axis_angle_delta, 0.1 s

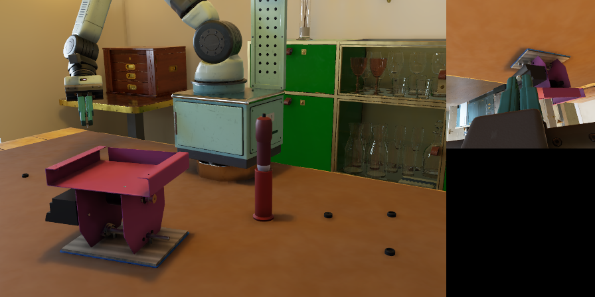R 328 -218 194, 41 51 -75, -78 63 0, 6. Camera 1062 734 417, -79 -56 -26, -57 82 -2

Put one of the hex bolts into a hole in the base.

position: 2.1 4.0 1.9; rotation: -0.35 0.20 0.92 15.0; gripper: 0.0
